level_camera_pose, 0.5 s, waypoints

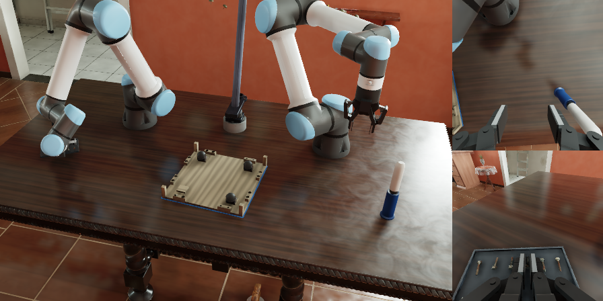R -662 1050 1601, -21 50 84, 97 0 25, 6. L 448 799 1325, 0 100 0, 94 0 -33, 56. Camera 1075, 0 56 83, 100 -1 0
R335762650479550584597500525006 L612700581500600500594500467056

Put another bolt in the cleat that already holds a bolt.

R335759650477551583596500526000
